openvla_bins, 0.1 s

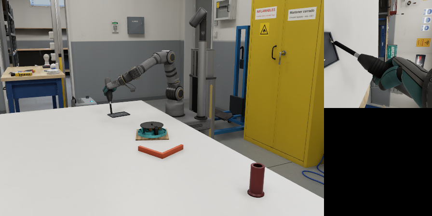R -334 -82 1761, -53 60 60, -76 -1 -66, 0, tips 14 37 100, 17 43 102, 4 34 100. Base. Camera 448, -1 -97 -23

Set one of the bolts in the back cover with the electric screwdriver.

127 133 137 110 135 121 0 128 128 128 128 128 128 128 128 128 128 128 128
